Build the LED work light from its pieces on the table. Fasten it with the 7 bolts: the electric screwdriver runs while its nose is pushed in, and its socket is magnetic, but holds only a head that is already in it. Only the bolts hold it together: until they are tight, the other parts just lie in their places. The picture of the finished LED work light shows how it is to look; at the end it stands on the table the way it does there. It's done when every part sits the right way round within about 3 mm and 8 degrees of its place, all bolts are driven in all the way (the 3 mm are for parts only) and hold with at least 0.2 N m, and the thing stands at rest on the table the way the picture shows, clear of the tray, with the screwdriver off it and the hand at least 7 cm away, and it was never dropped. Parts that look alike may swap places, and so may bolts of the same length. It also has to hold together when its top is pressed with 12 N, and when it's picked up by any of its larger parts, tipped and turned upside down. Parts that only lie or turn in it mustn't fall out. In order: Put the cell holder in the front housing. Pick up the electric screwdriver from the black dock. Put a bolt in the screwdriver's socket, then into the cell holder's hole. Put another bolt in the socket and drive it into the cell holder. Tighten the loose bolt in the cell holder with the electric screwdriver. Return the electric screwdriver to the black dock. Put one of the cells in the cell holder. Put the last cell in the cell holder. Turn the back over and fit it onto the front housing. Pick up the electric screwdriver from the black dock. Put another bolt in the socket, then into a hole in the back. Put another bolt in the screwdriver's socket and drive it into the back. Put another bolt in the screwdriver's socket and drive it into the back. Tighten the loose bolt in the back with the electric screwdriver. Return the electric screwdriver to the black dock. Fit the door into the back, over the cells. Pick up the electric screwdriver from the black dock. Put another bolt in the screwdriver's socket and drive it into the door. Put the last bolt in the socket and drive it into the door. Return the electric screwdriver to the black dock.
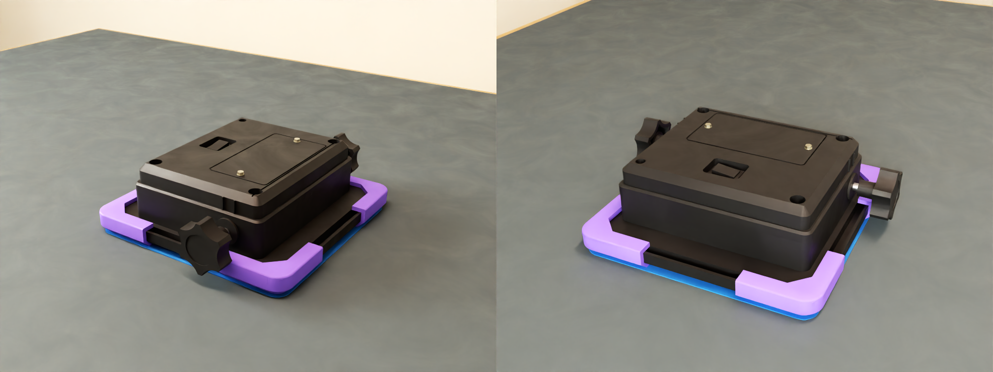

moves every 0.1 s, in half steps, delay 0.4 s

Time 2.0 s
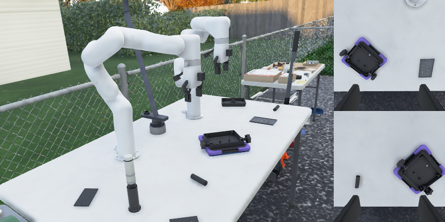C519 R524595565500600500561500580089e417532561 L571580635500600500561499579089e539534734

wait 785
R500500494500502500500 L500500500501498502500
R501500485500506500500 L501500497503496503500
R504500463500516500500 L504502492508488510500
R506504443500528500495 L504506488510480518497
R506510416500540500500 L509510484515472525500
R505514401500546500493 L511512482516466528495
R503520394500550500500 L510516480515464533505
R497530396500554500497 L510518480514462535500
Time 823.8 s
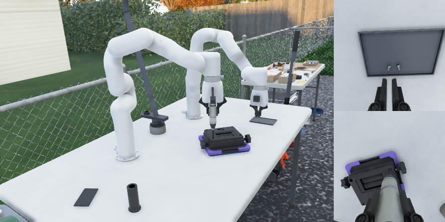C519 R548617572500600500401500514034e444529575 L632657659495600493579500439008e559532699

hold
hold
hold
hold
hold
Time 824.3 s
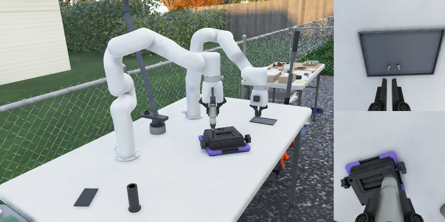C519 R548617572500600500401500514034e444529575 L632657659495600493579500439008e559532699

hold
hold
hold
hold
hold
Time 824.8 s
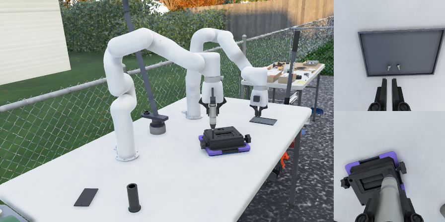C519 R548617572500600500401500514034e444529575 L632657659495600493579500439008e559532699

hold
hold
hold
hold
hold
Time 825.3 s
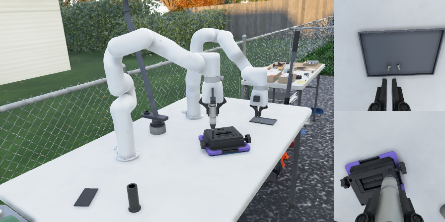C519 R548617572500600500401500514034e444529575 L632657659495600493579500439008e559532699

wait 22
R498512501
R498508501
R498506501
R498500501
R500496500
R500488500
R500478500
R499462498
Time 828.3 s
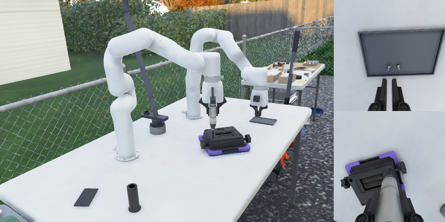C519 R548617572500600500401500514034e444529575 L632657659495600493579500439008e559532699

R501450496
R495452485
R490452470
R482458447
R472470427
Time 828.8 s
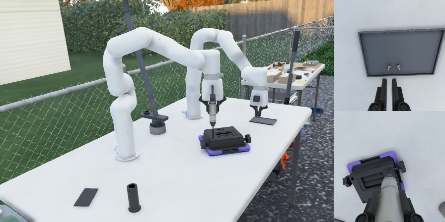C519 R548612572500600500401500514034e443529575 L632657659495600493579500439008e559532699

R460478410
R451480403
R443484405
R440484408
R439486411
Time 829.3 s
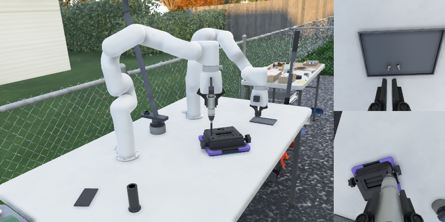C519 R544602562500600500401500514034e438528575 L632657659495600493579500439008e559532699

R436486408
R433488406
R432490409
R431490411
R427490415
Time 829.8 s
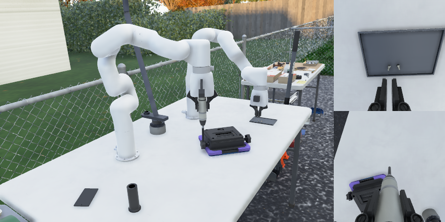C519 R530598538500600500401500514034e430529577 L632657659495600493579500439008e559532699

R427490419500498500500
R425488420
R425492420
R422496423
R420500423
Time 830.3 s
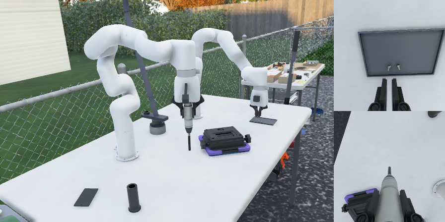C519 R512596515500600501401500514034e426529577 L632657659495600493579500439008e559532699

R418500424
R419502428
R416504431
R415504435
R412508439498500501500
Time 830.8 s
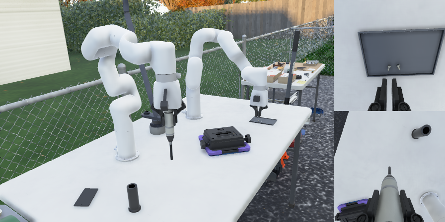C519 R492595494500600501401500513034e425529577 L632657659495600493579500439008e559532699

R413508442
R429508456
R444508466
R463504478
R479500488
